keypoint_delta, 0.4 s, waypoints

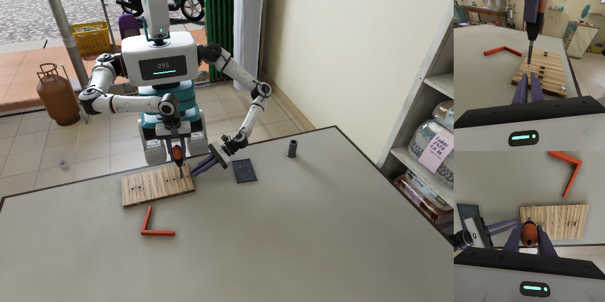R -214 814 884, 0 100 0, -99 0 -12, 38. L -162 941 920, -82 34 -46, -55 -26 80, 9. Base. Camera 1761, -1 66 75, 100 2 0

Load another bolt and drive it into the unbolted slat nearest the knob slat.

R486521467487500506510499492 L536471505514537503527567529
